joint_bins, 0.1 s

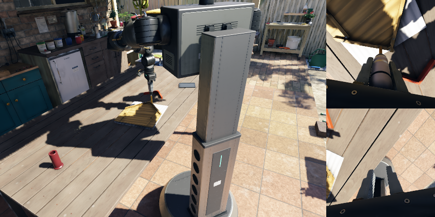R joints 87 25 -107 111 -73 -9 -5, 450 -171 237, 0 0 -100, 0 -100 0, 25. L joints 76 16 -105 85 -70 -12 69, 505 131 155, 0 -1 -100, 100 1 0, 32. Torso joints 895. Base. Camera -753 518 767, 80 -30 -51, -38 -93 -4

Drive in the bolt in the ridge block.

128 128 128 128 128 128 128 59 129 128 129 130 127 128 129 0 128 128 128 128
